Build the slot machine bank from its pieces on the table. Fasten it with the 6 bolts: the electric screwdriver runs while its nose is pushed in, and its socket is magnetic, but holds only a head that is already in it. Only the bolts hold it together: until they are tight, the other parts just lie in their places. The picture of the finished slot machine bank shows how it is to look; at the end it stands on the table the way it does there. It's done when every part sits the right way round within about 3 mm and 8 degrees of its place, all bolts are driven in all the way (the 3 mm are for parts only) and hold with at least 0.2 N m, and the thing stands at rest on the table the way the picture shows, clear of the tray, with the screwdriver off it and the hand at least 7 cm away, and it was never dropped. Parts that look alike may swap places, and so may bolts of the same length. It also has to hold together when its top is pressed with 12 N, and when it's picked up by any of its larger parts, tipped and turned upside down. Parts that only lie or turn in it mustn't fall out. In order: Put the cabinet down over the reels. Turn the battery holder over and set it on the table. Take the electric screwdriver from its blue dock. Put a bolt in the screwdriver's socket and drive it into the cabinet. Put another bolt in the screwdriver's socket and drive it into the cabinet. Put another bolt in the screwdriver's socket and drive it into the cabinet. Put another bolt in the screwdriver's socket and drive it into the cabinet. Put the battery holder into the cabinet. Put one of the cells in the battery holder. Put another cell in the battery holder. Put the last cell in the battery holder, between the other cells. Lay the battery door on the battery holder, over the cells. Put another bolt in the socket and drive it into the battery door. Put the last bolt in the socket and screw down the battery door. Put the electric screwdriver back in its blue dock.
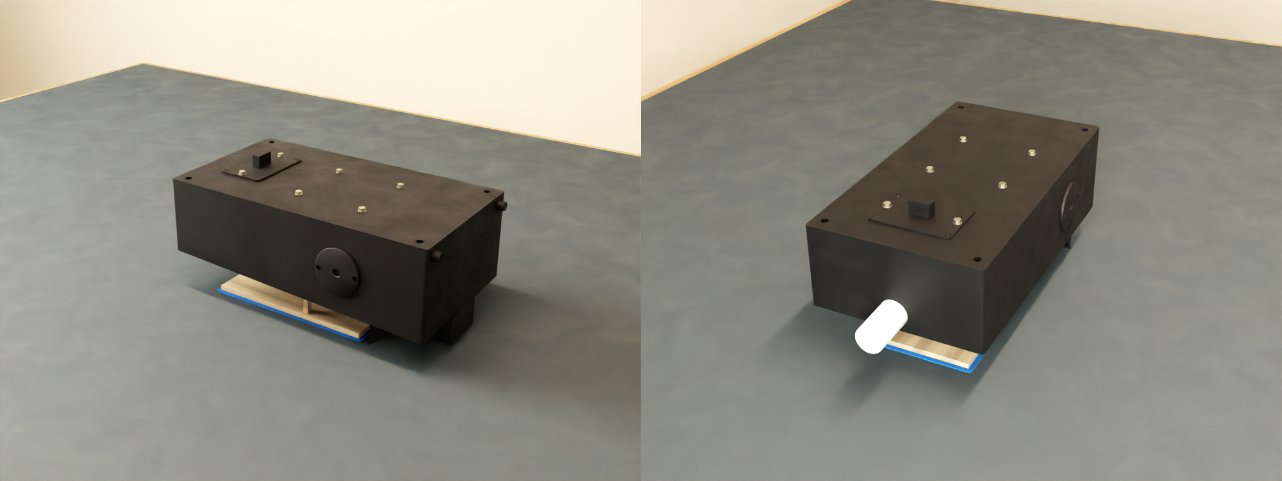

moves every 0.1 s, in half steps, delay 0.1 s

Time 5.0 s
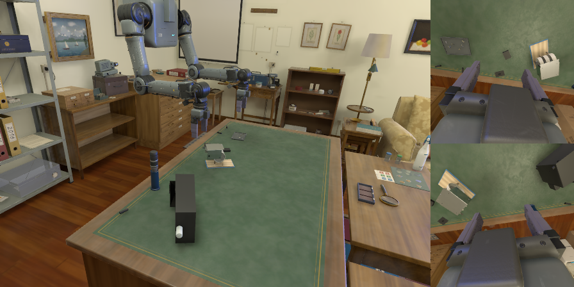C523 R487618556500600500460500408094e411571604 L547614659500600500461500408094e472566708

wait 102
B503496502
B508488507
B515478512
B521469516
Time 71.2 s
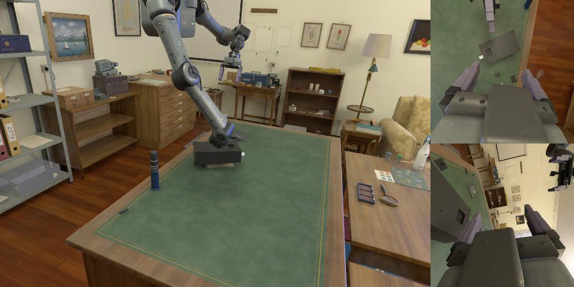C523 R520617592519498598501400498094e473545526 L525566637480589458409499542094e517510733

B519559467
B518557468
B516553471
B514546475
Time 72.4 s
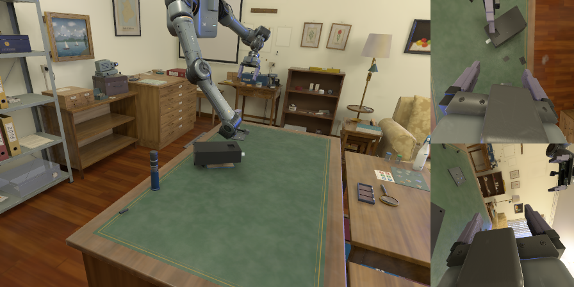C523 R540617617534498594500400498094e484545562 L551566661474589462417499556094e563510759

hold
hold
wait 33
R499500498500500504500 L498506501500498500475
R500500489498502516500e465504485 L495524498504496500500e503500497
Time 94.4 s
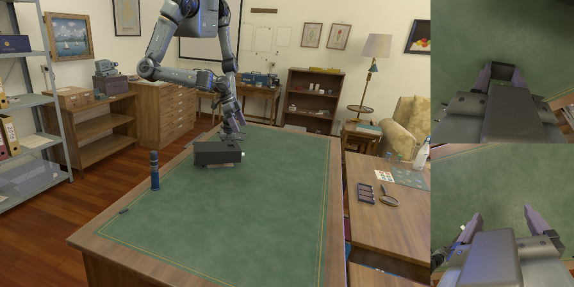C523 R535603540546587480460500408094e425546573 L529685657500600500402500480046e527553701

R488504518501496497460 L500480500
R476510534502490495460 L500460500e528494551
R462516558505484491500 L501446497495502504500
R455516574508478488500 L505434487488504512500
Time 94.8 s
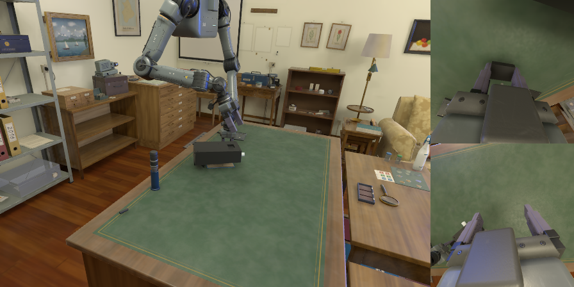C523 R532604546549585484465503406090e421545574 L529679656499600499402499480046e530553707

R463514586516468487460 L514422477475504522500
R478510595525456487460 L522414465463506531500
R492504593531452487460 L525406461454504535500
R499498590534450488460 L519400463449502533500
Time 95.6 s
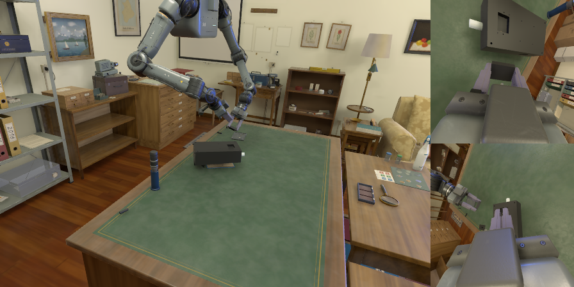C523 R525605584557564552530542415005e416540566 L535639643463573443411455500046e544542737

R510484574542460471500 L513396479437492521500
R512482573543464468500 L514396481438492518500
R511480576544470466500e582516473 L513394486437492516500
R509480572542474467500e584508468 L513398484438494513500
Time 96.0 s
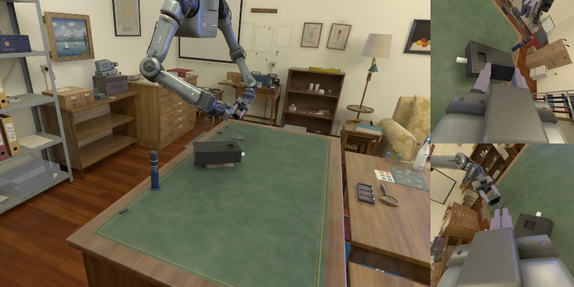C523 R528601601549529582563554444005e431544561 L538616639459535416418446518046e542538747

R512486569532482473500e578510484 L503416471448494511500
R521488569523490482500e562510502 L495436459460496508500
R516494556513494490500 L488466462478498505500
R512500534 L489490470
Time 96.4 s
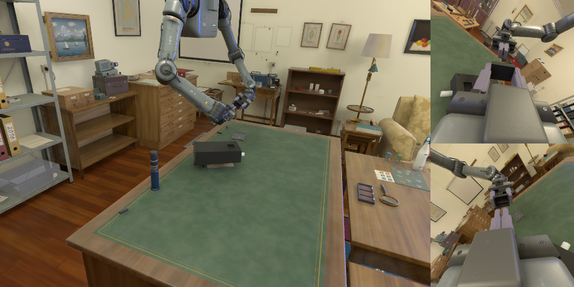C523 R531598617541501591578551464005e447546558 L537599632460501408421449534046e539540746

R507500517 L492500482
R504500509 L495500489
R502500506 L498500494
hold
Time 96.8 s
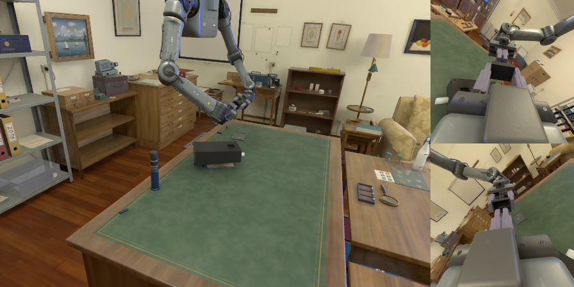C523 R532598620540500592579550465005e450548560 L536599628460500408421449534046e538542743

hold
L500500500
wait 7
R501500502
R503500512
R508500525
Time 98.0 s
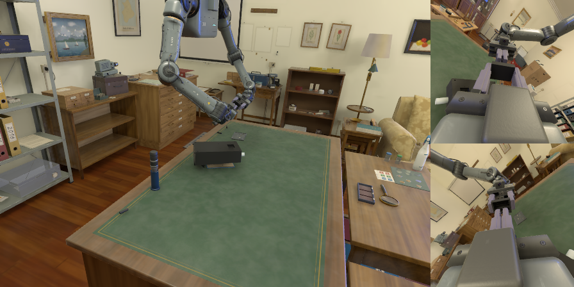C523 R532598621540501592579550465005e449548560 L536599628460500408421449534046e538542743

R509500527 L500500500
R507500521
R504500514
R504500509
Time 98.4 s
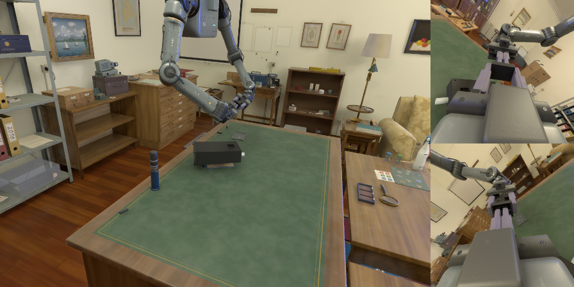C523 R534598626540500592579550465005e450549563 L536599628460500408421449534046e538542743

R504500509
R503498507
R503498507
R505500507
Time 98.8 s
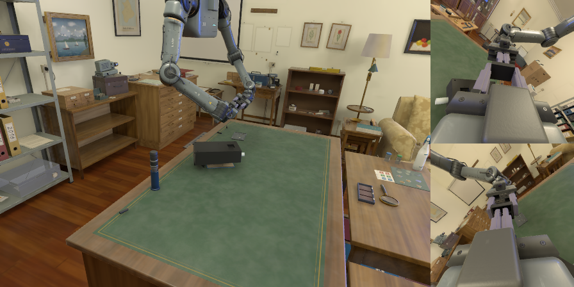C523 R535598628540501592579550465005e450549564 L536599628460500408421449534046e538542743

R502500506
R501500502500500500523
hold
hold
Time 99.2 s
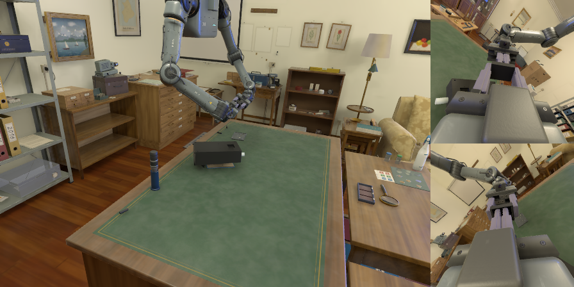C523 R535598629540500592579550465005e451550565 L536599628460500408421449534046e538542743

hold
hold
hold
hold
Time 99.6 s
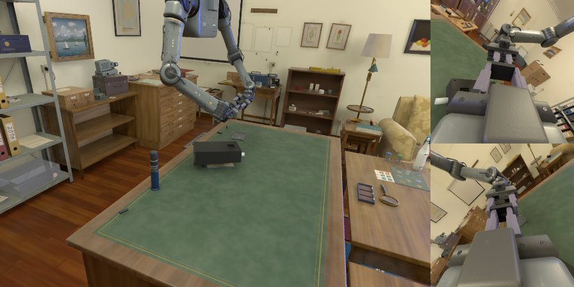C523 R535598629540501592579550465021e451550565 L536599628460500408421449534046e538542743

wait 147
L500500500499500498523
hold
L500500500500500500500
hold
hold
hold
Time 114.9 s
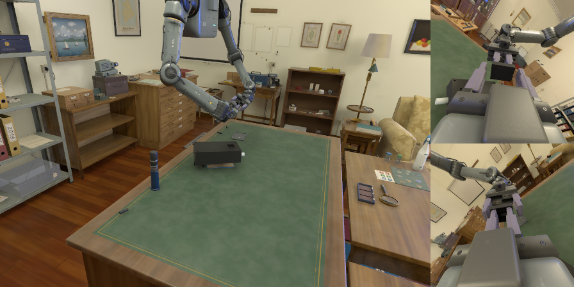C523 R535598629540501592579550465021e451550565 L536599628460500408421449534069e538542743

hold
R500500500
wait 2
L501500502
L507500517
R499500498 L516500537
R496502485 L531502556511496500500
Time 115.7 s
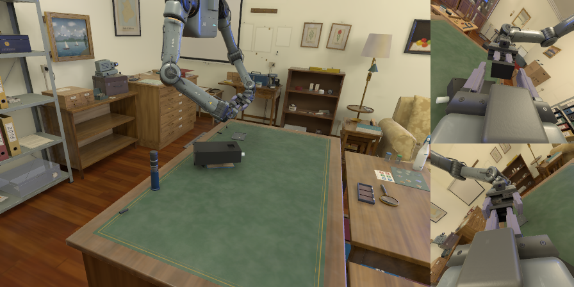C523 R535598629540501592579550465021e451550565 L537599631460500408421449534069e538542743

R488506466497500503500 L546504567522492499500
R489528450487502516500 L560506568538486501500
R495556437474504531500 L569510564553480501500
R494574431467506540500 L574510566558474499500
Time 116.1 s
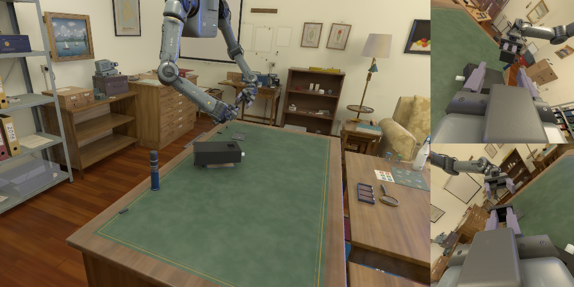C523 R533603620541511591574555461021e449548561 L548600645468521408419443515069e538534756

R491578430464508544500 L578508569556470498500
R488578431464510544500 L576508570554466499500e509444551
R486580428464514544500 L578508569553462497500
R484580426465518541500 L580506570549458492500
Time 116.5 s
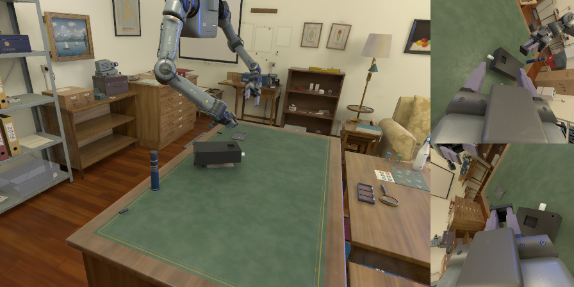C523 R531620605537547580550563441021e447545556 L565602660490559420420447471069e538522769

R480578428465520541500 L578506571546456491500
R475580432465522541500 L579506573543454488500
R475580432465524539500 L580502574541454484500
R472580434466526537500 L575500572538454482500
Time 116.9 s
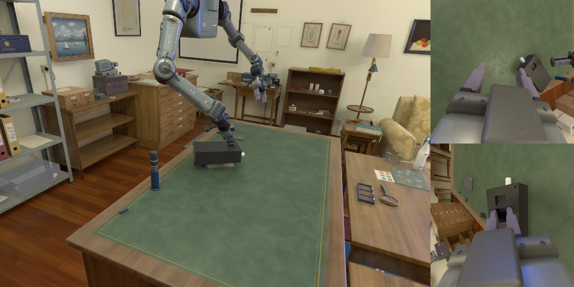C523 R527638589528576559519556419021e446545554 L583603676519582447434471431069e540514774

R471578432465528535500 L573500569533454481500
R467576434464530533500 L553500553524464485500
R466576436462530529500 L533500531515478489500
R463578435462530527500 L518502516509488492500
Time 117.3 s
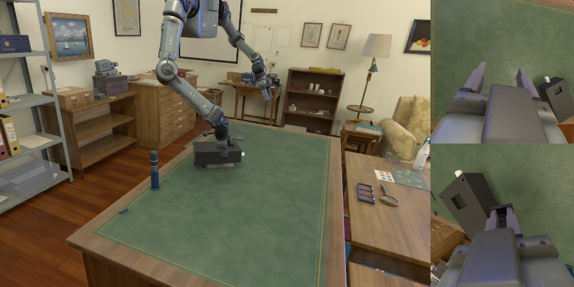C523 R520656574516594531487533407021e448546556 L597602689542587475456495410069e540514774

R466576436461532526500 L510500509505494496500
R472574445466528521500 L505500507502496499500
R476574460473520514500 L504500505502498499500
R487558475483512507500
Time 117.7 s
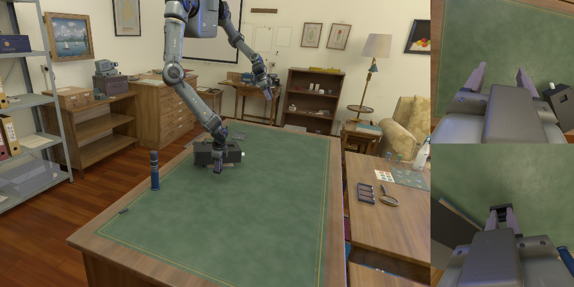C523 R513673561502600504463504407021e454549562 L599602691545587480461499408069e540515774

R496538491
R502520499 L502500499
R503512501
R500506500
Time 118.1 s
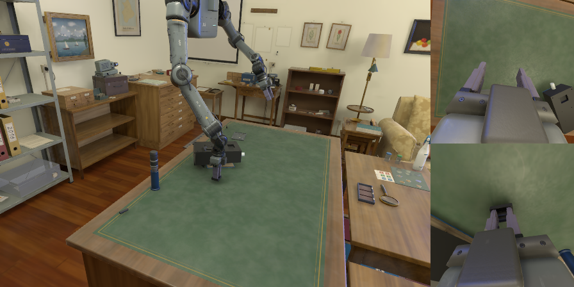C523 R512681559499600499460499408021e463551567 L600602691546587480461500408069e540515774

R503504501
hold
hold
hold
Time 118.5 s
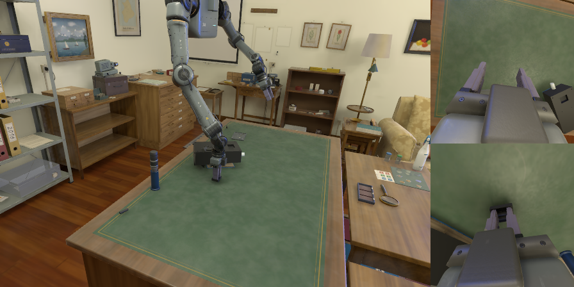C523 R512681559500600499460499408021e465551567 L600602691545587480461499408069e540515774

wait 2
R500502500
R498510501
R500514500
R500510500
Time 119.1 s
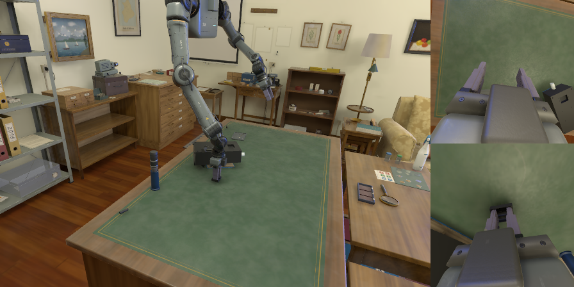C523 R512682559500600499460499408021e466551568 L600603691545587480461499408069e540515774

R500506500
R499506498
R502506499
hold
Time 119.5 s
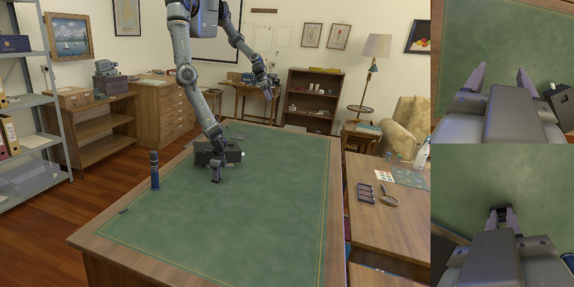C523 R512684559500600499460499408021e469551569 L600602691545587480461499408069e540515774

hold
hold
hold
R502506499500500500490
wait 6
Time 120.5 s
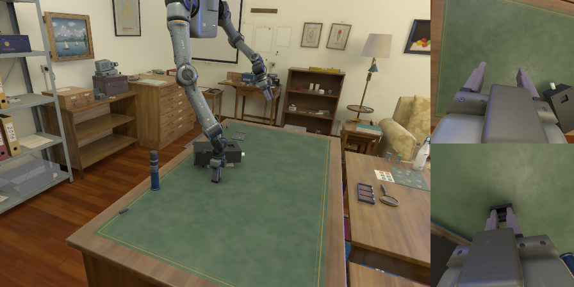C523 R512684559499600499460499408021e469551569 L599603691545587480461499408069e540515774

R500504500500500500491
hold
hold
hold
hold
hold
hold
R497504499500500500500
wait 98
R497500499 L498504501500500500460
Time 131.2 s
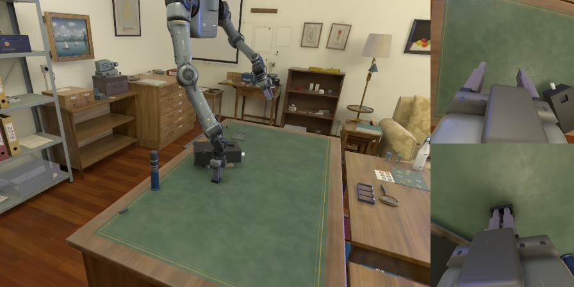C523 R512684559500600499460499408011e470551569 L600602691545587480461499408069e540515774

R497482499 L491518508502498504460
R498458501 L480538515503498507460
R497442499 L470560522503498512500
R493438499500496500540 L462574529504496514460
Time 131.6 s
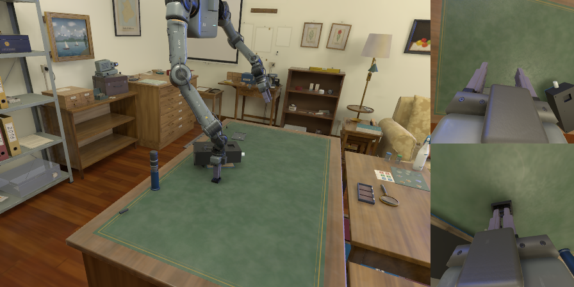C523 R512678559500600499460499408010e462551566 L597608694542589482461499408056e539516773

R475440491500488500540 L458580533504496515462e490518491
R452444484500480500540 L456582534505496517500
R433448476500470500540 L458582533505494517500
R422450475502464499540e428450439 L458584533505494517500
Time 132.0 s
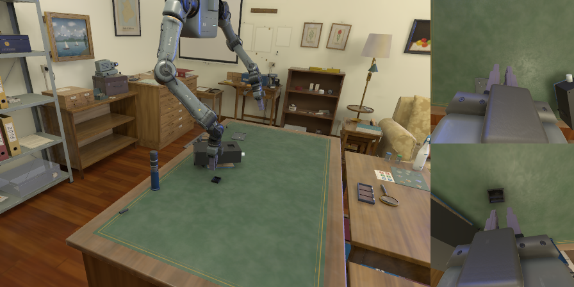C523 R504665557500600499471499404030e446547558 L588626701531594486465498406011e536520771

R416448473503462501533 L458584533505496517500
R416448473501462502500 L458582533506496515500
R417448475500462500500 L459582535506496515500
R415448475500462500500 L457582536505496517500
